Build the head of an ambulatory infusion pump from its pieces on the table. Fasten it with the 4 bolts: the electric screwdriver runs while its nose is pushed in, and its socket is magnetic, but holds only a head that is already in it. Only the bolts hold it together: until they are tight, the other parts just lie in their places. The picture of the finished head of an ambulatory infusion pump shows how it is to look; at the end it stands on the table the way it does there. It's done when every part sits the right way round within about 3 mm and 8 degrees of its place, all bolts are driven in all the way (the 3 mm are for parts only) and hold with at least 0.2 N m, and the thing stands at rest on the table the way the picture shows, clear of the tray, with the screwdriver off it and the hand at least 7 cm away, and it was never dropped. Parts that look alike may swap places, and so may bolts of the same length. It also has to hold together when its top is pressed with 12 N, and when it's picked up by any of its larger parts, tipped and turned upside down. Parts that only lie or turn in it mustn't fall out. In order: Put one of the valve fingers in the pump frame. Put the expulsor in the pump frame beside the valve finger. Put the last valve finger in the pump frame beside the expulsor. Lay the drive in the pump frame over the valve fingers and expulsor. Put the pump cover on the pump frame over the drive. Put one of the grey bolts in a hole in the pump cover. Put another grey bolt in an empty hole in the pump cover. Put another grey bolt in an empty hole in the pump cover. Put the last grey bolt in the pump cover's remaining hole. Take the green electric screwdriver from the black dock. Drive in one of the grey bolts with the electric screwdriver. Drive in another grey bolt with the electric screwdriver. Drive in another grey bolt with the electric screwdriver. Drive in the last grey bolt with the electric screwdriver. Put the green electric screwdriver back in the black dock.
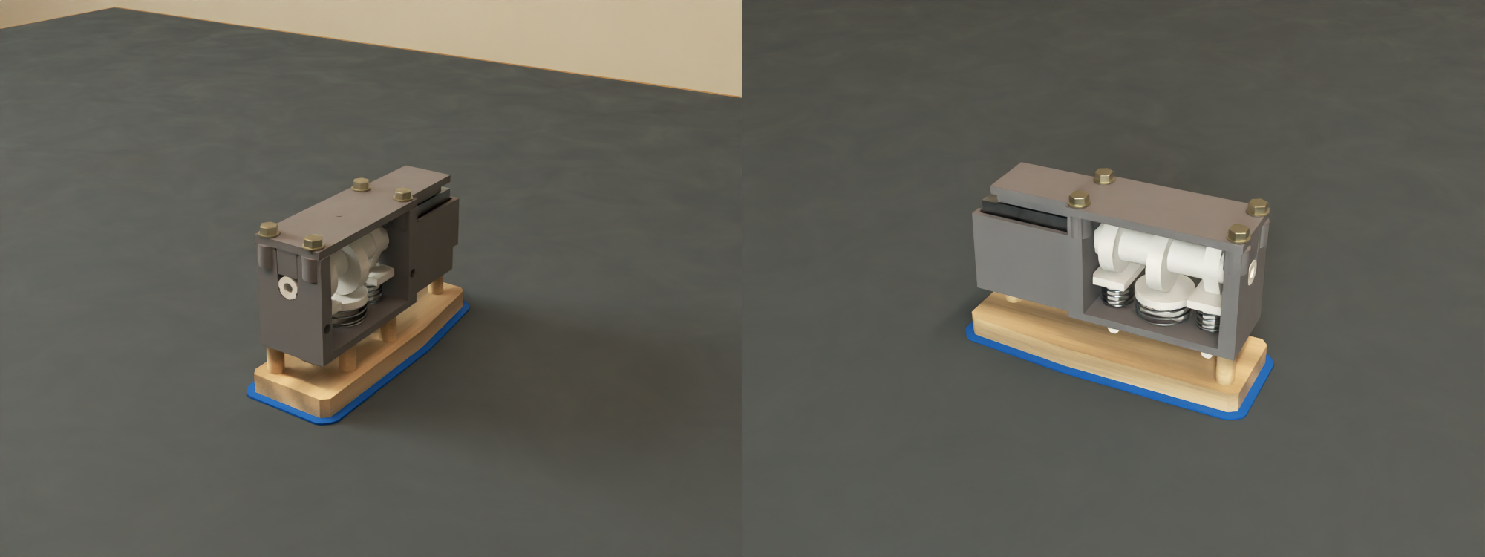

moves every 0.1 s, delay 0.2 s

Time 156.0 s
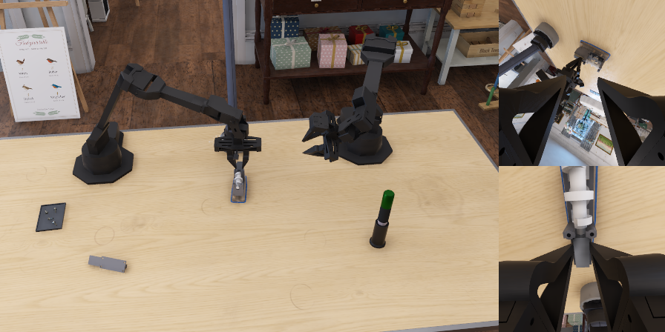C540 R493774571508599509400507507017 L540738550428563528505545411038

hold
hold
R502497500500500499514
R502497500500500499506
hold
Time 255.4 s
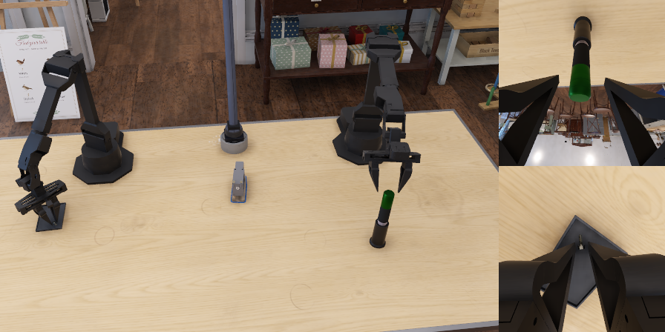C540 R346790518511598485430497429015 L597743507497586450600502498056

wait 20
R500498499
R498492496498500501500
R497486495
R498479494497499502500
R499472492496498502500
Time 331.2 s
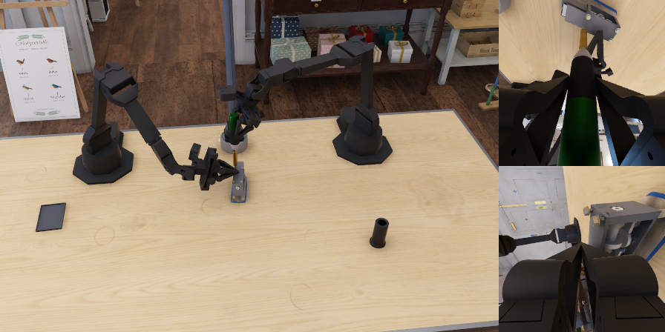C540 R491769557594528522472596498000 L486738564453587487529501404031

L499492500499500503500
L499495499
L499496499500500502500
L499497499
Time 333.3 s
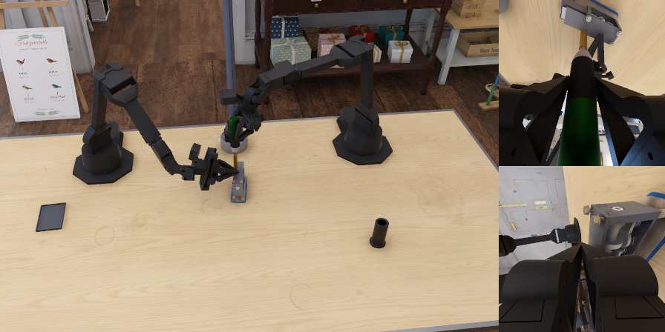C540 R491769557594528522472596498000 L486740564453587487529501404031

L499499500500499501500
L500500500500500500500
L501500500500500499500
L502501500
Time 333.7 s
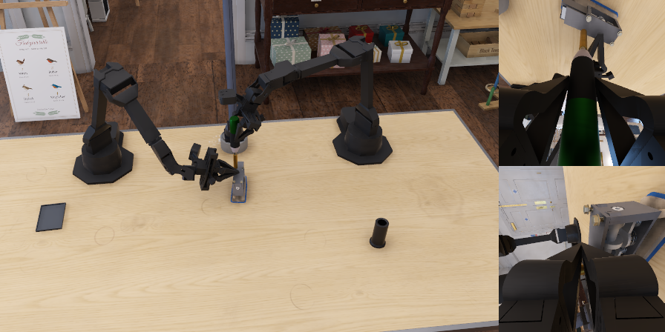C540 R491769557594528522472596498000 L486740564453587487529501404031

hold
hold
hold
hold
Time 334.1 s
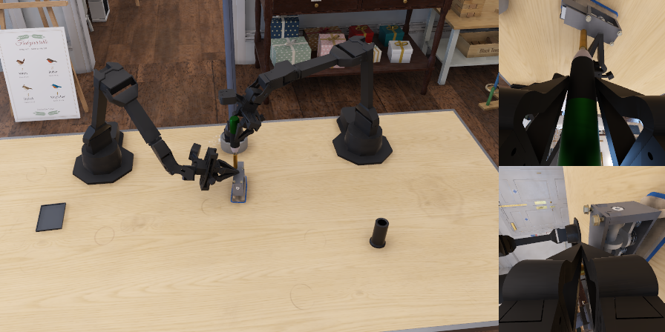C540 R491769557594528522472596498000 L486740564453587487529501404031

hold
L500501500500500500500
L499501500
L499503500
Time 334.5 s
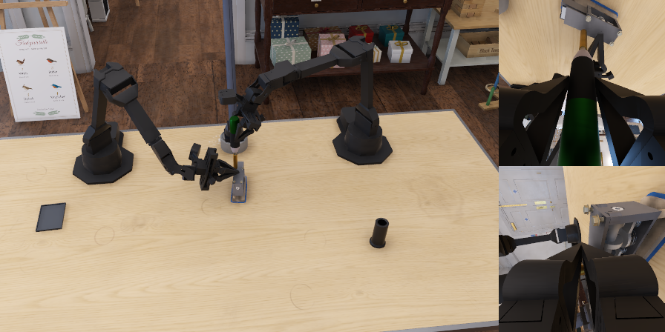C540 R491769557594528522472596498000 L486740564453587487529501404031

L500504500
L500505500
L501505500500499499500
hold
L501504500
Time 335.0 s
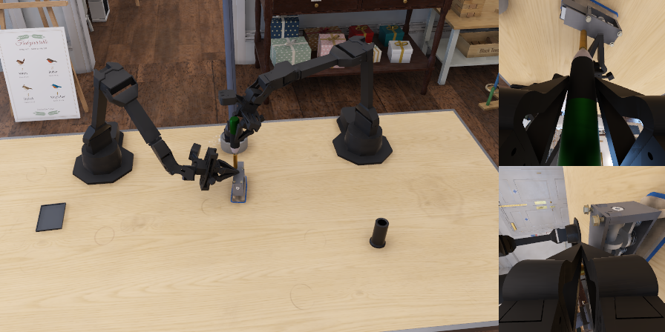C540 R491769557594528522472596498000 L486741564453587487529501404031

L500504500500501499500
hold
hold
L500504500
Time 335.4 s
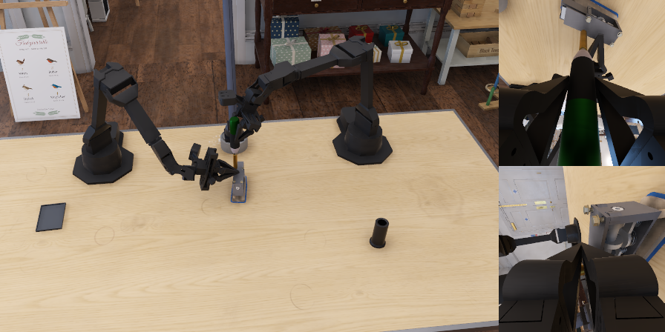C540 R491769557594528522472596498000 L486741564453587487530501405031

hold
L501504500
hold
hold
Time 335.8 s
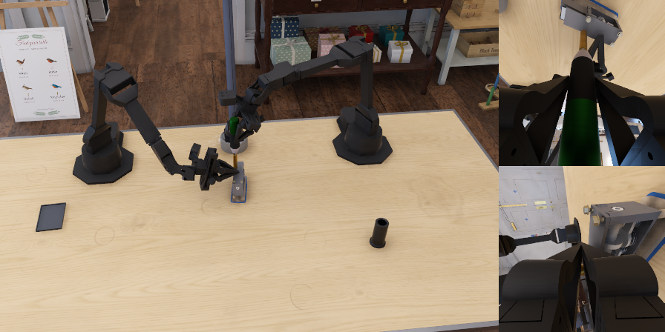C540 R491769557594528522472596498000 L486741564453587487529501404031

L501505500
hold
hold
hold
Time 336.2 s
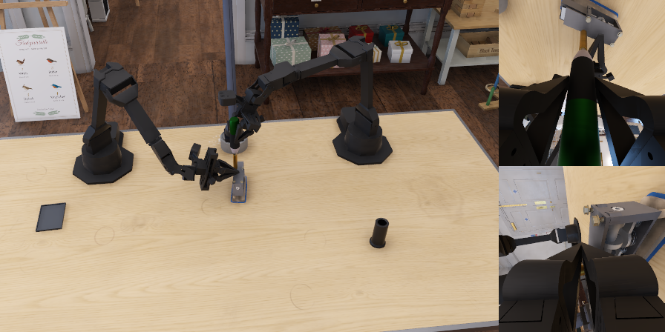C540 R491769557594528522472596498000 L486741564453587487529501404031

hold
hold
hold
L501505500
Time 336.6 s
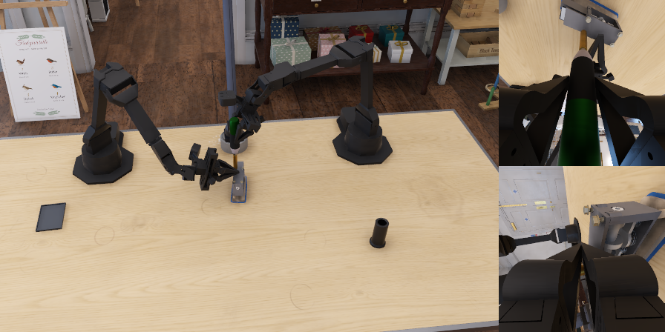C540 R491769557594528522472596498000 L486742564453587487529501404031

hold
hold
hold
hold
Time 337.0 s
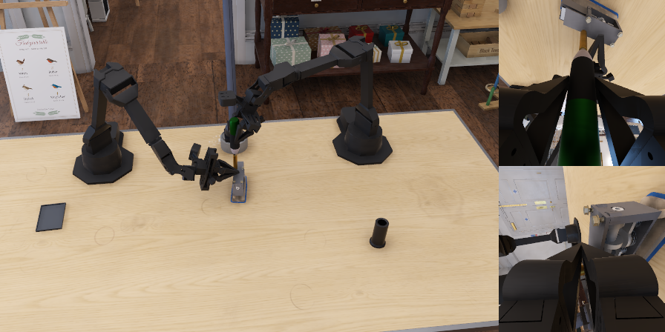C540 R491769557594528522472596498000 L486742564453587487529501404031

hold
L501505500
hold
hold
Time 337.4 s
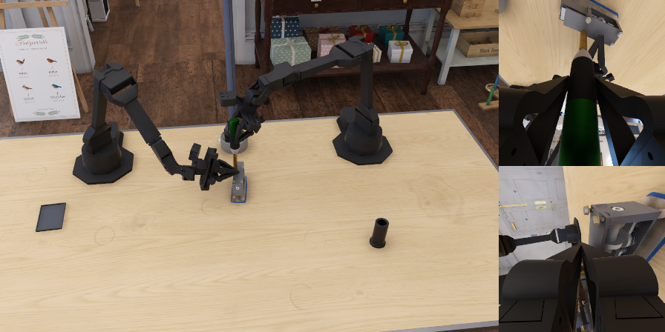C540 R491769557594527522472596498000 L486742564453587487529501404031

hold
hold
hold
hold
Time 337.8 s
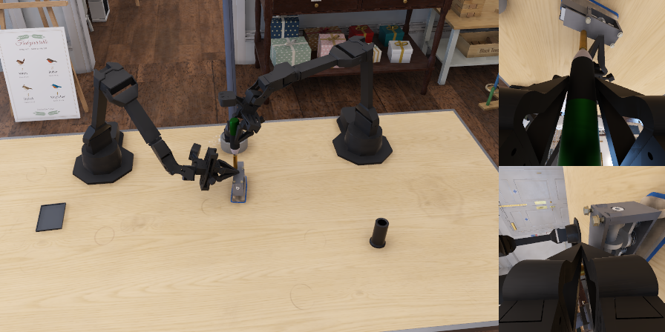C540 R491769557594527522472596498000 L486742564453587487529501404031

hold
hold
hold
L500504501500502499500
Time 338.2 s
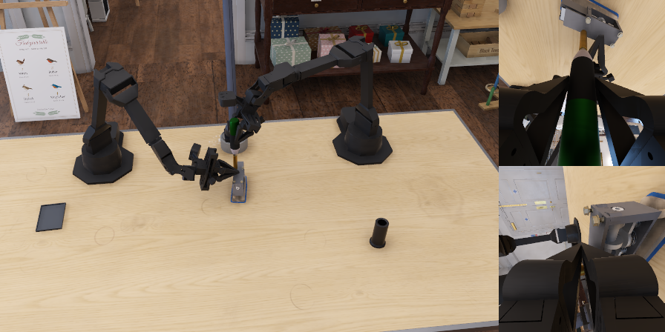C540 R491769557594527522472596498000 L486742564453587487530502405031

hold
hold
hold
hold
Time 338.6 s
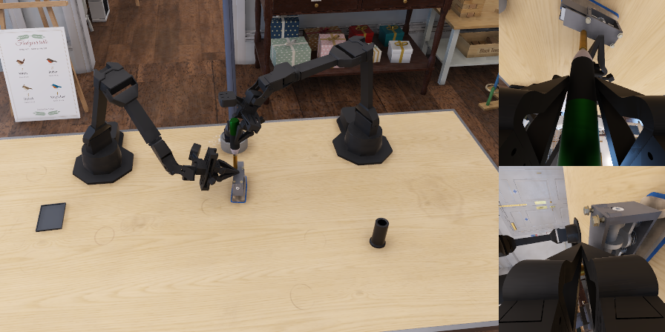C540 R491769557594527522472596498000 L486742564453587487529501404031

hold
hold
hold
hold
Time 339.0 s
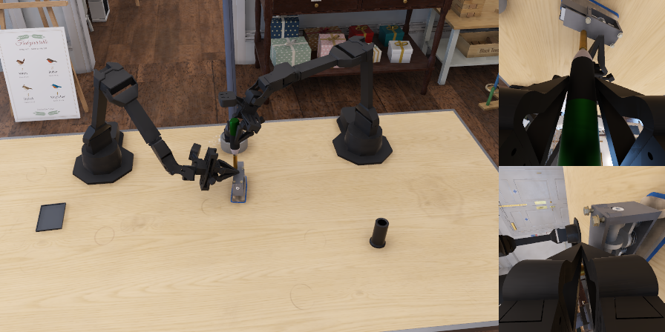C540 R491769557594527522472596498000 L486742564453587487529501404031

hold
R501495499
R500497499501501499500
R499498499
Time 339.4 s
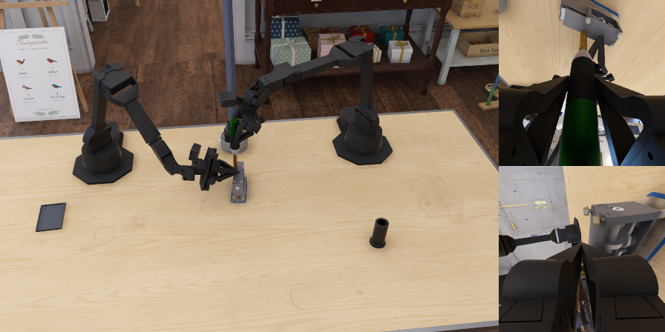C540 R491769557594527522472596498000 L486742564453587487529501404031

R499500499
R499501499
R499502500
R500501500500500500500
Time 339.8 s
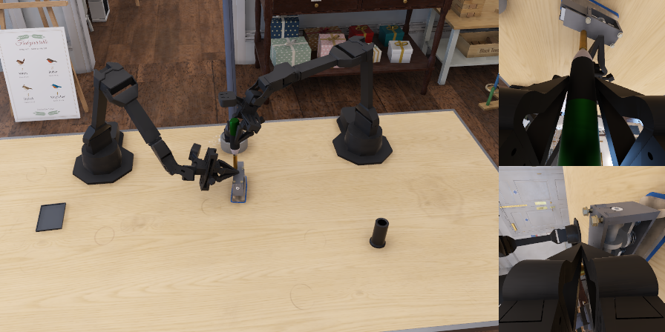C540 R491769557594527521472596499000 L486742564453587487529501404031

R500500500
hold
R501499499
hold
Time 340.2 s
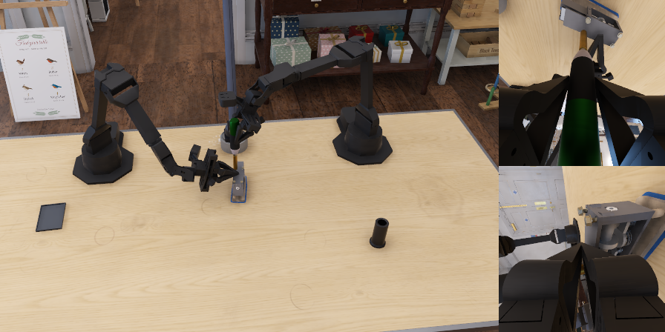C540 R491770557594528521472596499000 L486742564453587487529501404031

hold
hold
hold
hold
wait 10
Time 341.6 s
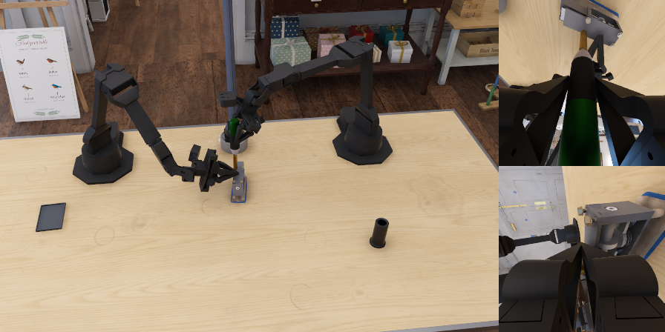C540 R491770557594528521472596499000 L486742564453587487529501404031

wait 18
L500502500
L499494500500500501500
L497486499499500502500
L496482498
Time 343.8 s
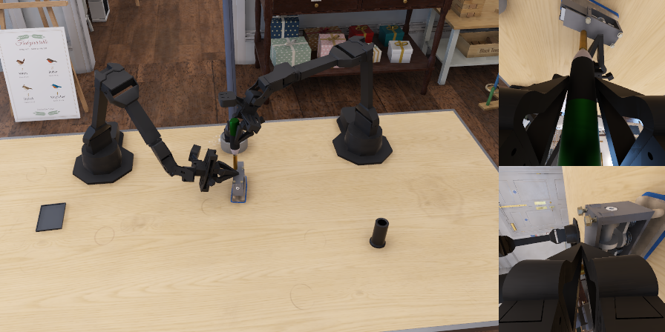C540 R491770557594528521472596499000 L486742564453587487529501404031

L497479499498500503500
L499467500498500505500
L502455501497500506500
L509453500
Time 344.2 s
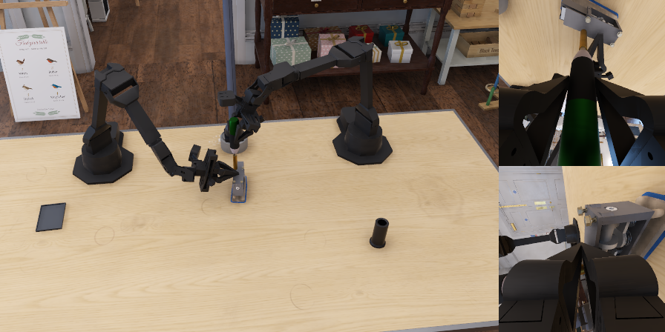C540 R491770557594528521472596499000 L486741564453588487529501404031

L516456500498499506500
L520463499
L520470498498499505500
L515477500
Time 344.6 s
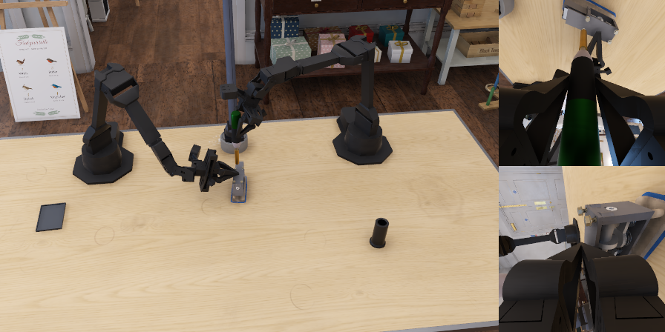C540 R491770557594528521472596499000 L489734564452587487529502404031

hold
hold
hold
hold
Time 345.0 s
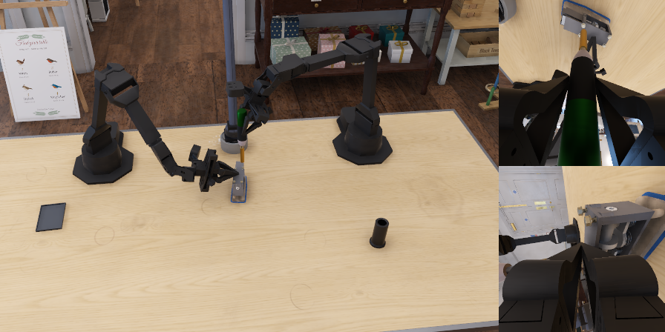C540 R491770557594528521472596499000 L492733563453587487529501404031

hold
hold
hold
hold
hold
hold
hold
hold
hold
hold
L502480501
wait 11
L502480501
hold
hold
hold
hold
hold
hold
hold
hold
hold
L501484501498500504500
L500490502498501503500
L499494503
L499496503
L498497502
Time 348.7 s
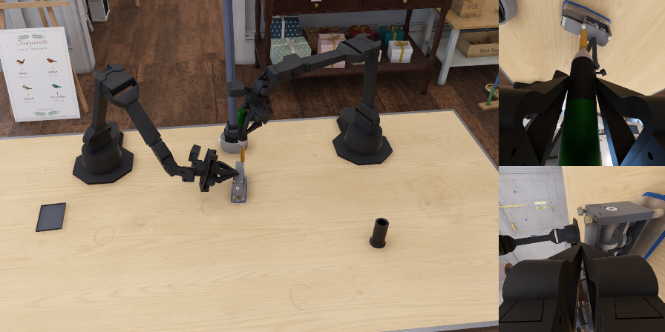C540 R491770557594528521472596499000 L493734564453587487529501404031

L499496501
L499495500
L499494500
L499493500
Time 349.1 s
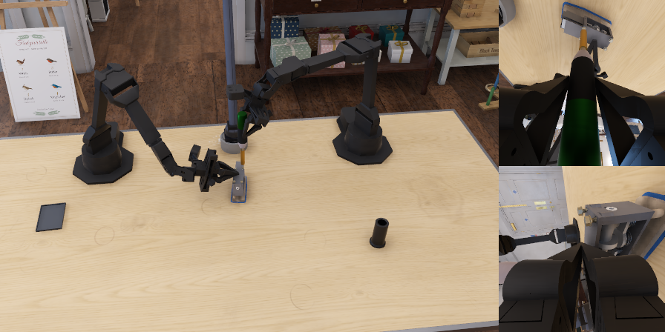C540 R491770557594528521472596499000 L492737564453587487529501404031

L499493501
L499494500499499503500
L499497500500499502500
L498498500
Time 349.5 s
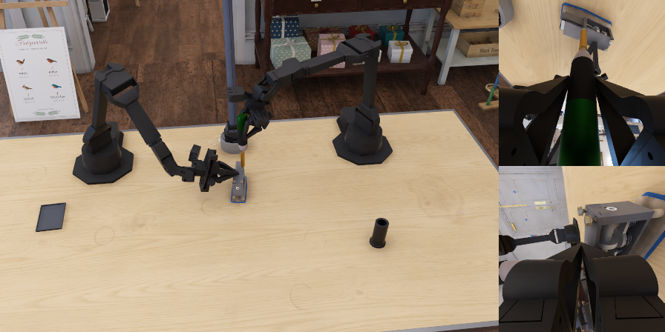C540 R491770557594528521472596499000 L492739564453587487529501404031

L498498500
L498499500500500501500
L499500500
L500501501
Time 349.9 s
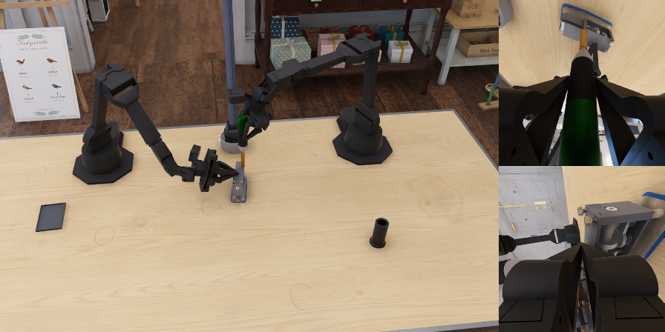C540 R491770557594528521472596499000 L492739564453587487529501404031

L500502501
hold
L500502501
L500501500
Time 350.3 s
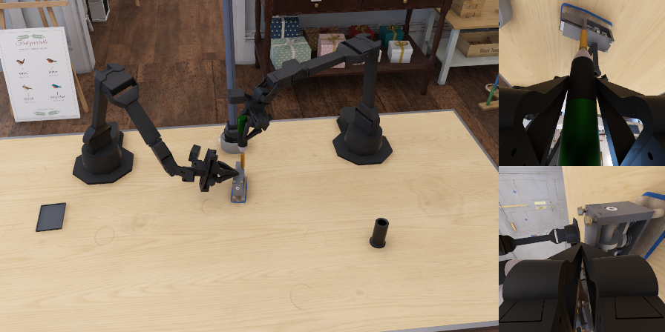C540 R491770557594528521472596499000 L492740564453587487529501404031

L500501499500500500500
L501501499500500499500
L502502500
L502502502501500498500
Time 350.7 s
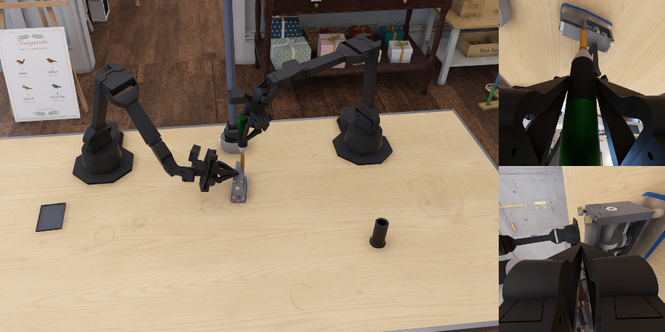C540 R491770557594528521472596499000 L493740563453587486529501404031

L501502504
L499502506502500499500
L498501505502500500500
L497501505502500501500
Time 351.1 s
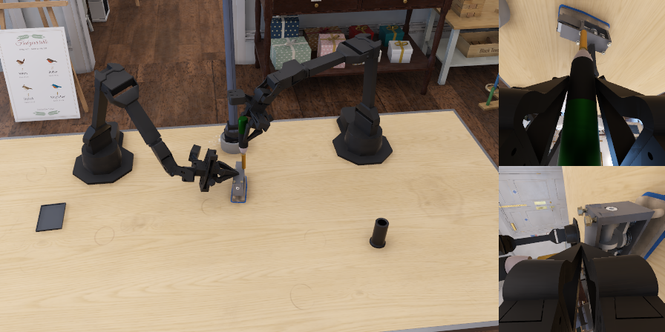C540 R491770557594528521472596499000 L493740563453587486529500404031

L496500505
L497500504501500501500
L497501504500500500500
L498502505
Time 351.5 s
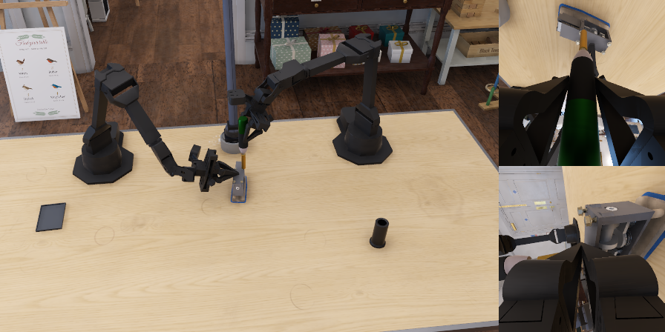C540 R491770557594528521472596499000 L493740563453587486529501404031

L499503506501500499500
L500503507
hold
hold
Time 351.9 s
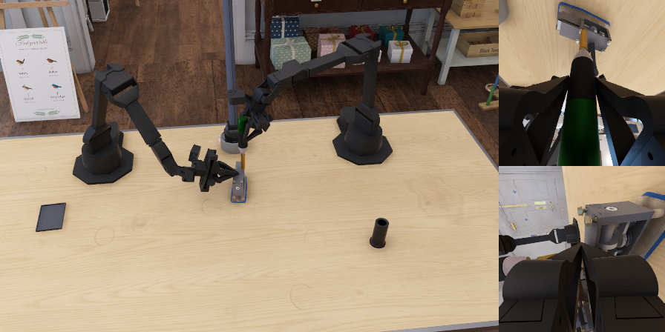C540 R491770557594528521472596499000 L493740563452587486530500404031

hold
hold
L499499504
L497491500500500501500
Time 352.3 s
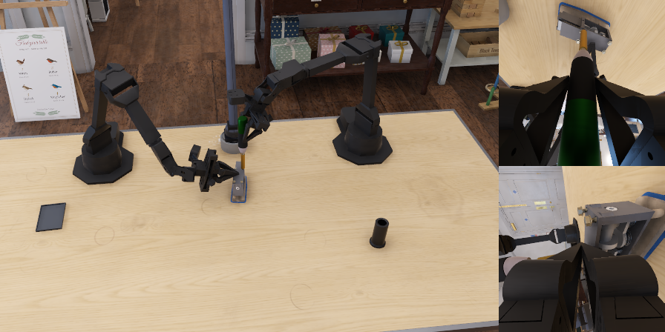C540 R491770557594528521472596499000 L493740563453587486530500405031

L496485498500500502500
L496483497
L495479498
L495476500499500502500
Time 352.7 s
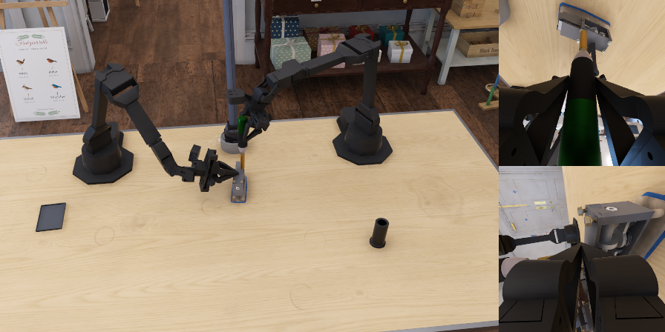C540 R491770557594528521472596499000 L492739563453587486529501404030

L497472502499500503500
L499466503498500504500
L500464504497501506500
L500466503
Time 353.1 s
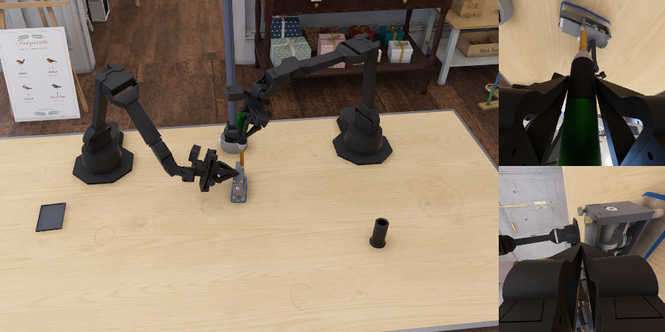C540 R491770557594528521472596499000 L492735563454588487530501404030

hold
hold
hold
hold
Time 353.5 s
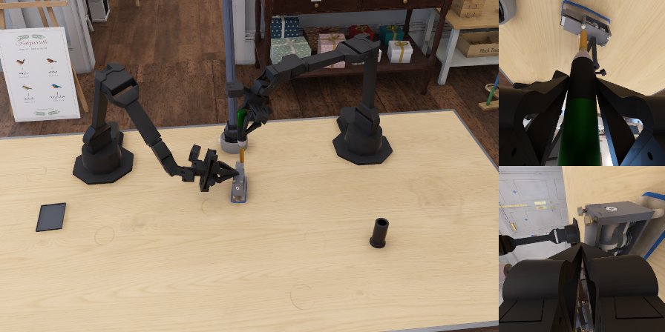C540 R491770557594528521472596499000 L492733563453587487529501404030

hold
hold
hold
hold
hold
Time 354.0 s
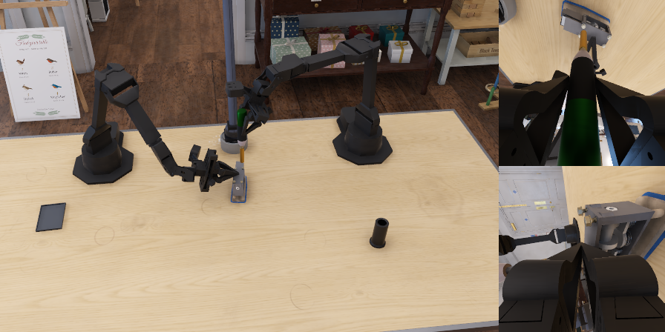C540 R491770557594528521472596499000 L492733563453587487529501404030

hold
hold
hold
hold
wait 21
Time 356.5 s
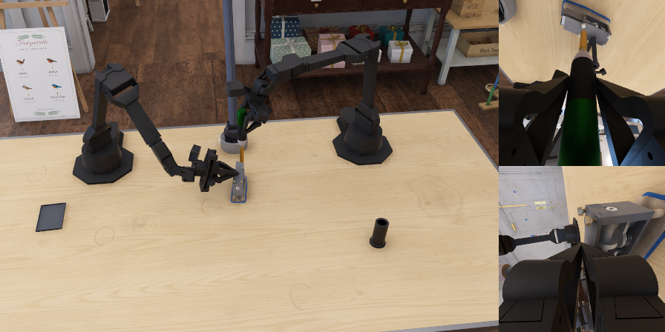C540 R491770557594528522472596499000 L492733563453587487529501404030

hold
L500481502498500504500
L500490502498500503500
L500495503
L500499503499500503500
L500498502
L500496501
L500494500
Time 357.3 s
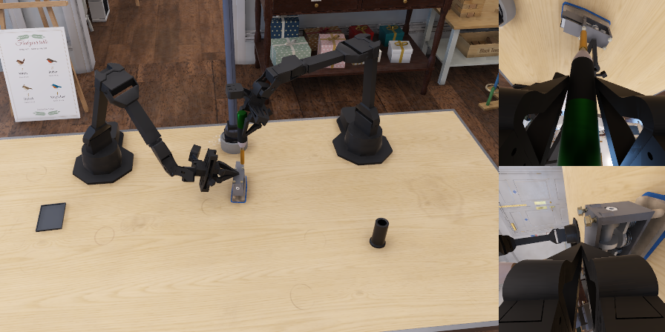C540 R491770557594528522472596499000 L492736564454588487529501404030

L500493500
L500492500
L499491500
L499492499
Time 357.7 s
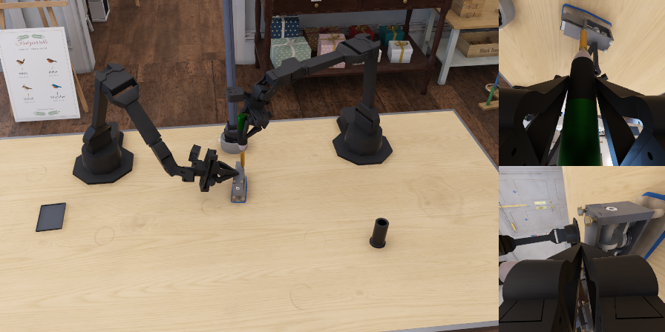C540 R491770557594528522472596499000 L492739564454588487529501404030

L499495499499500502500
L499497499
L499497499
L499498499500500501500
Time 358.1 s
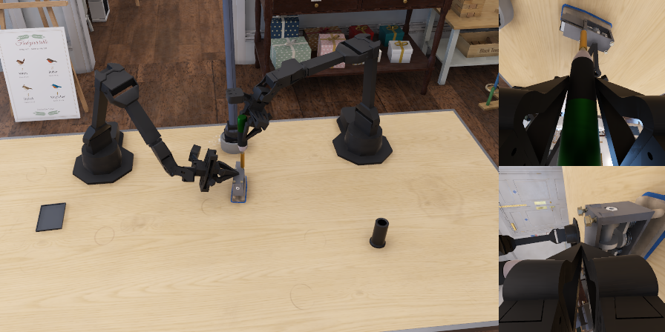C540 R491770557594528522472596499000 L492740564454588487529501404030

L499499500
L500500500
L500501500500500500500
L500502500
L500502500
L501503500
L502503500500500499500
hold
